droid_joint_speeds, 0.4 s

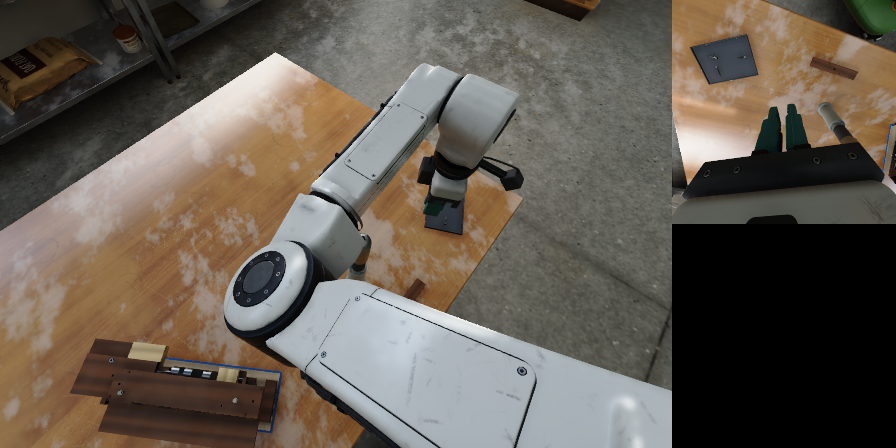R joints -42 58 92 105 -58 -96 -115, 712 -127 206, 0 0 -100, -79 61 0, 12. Torso joints 575. Base. Head -24 62. Camera 501 169 717, 43 -19 -88, -41 -91 0

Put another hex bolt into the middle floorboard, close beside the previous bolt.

[0.38, -0.25, -0.17, -0.46, 0.25, 0.09, -0.69, 0.87, 0.000, 0.000, 0.000, 0.000, 0.00, 0.00]
